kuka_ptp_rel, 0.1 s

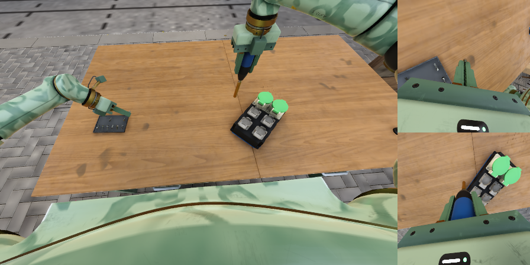R joints 99 38 -83 95 131 -121 98, 520 -192 264, 2 -2 -100, 0 -100 2, 36. L joints 63 57 -70 83 -97 73 -43, 514 284 73, 6 -53 -84, -61 -69 39, 3. Torso joints 309. Base. Camera 141 -6 564, 45 -4 -89, -9 -100 0

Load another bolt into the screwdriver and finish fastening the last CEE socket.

R: PTP_REL {A1 0.78, A2 -2.67, A3 -0.73, A4 -0.46, A5 0.28, A6 0.56, A7 1.96}
R: GRIP(26.2)
L: PTP_REL {A1 -2.13, A2 -1.08, A3 1.79, A4 1.00, A5 3.24, A6 -2.18, A7 -4.49}
L: GRIP(0.1)
